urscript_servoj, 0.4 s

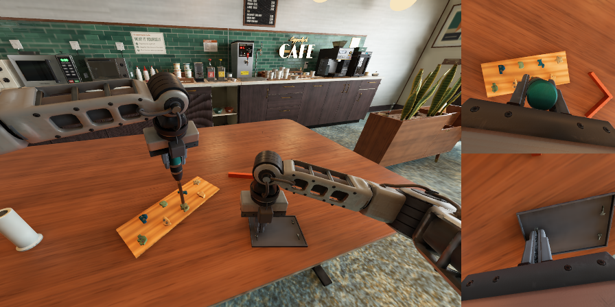R joints 61 40 -67 112 -109 101 75, 398 -148 15, 0 0 -100, -16 -99 0, 2. L joints 104 19 -92 89 -101 93 -92, 525 70 183, 38 15 -91, 34 -94 -1, 32. Torso joints 293. Base. Head -10 31. Camera 129 -16 430, 85 -15 -51, -18 -98 0
servoj([1.0662, 0.6986, -1.1754, 1.9512, -1.9053, 1.7558, 1.3019]) # right
rq_move(249) # right
servoj([1.8133, 0.3379, -1.6053, 1.5549, -1.7578, 1.6267, -1.5988]) # left
rq_move(180) # left
set_torso([0.293])
set_base([0.000, 0.000, 0.0000])
set_head([-0.1807, 0.5330])

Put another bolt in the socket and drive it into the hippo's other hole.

servoj([1.1015, 0.6900, -1.1449, 1.9368, -1.8501, 1.7486, 1.1710]) # right
rq_move(243) # right
servoj([1.8145, 0.3376, -1.6042, 1.5546, -1.7570, 1.6281, -1.5992]) # left
rq_move(203) # left
set_base([0.000, 0.000, 0.0003])
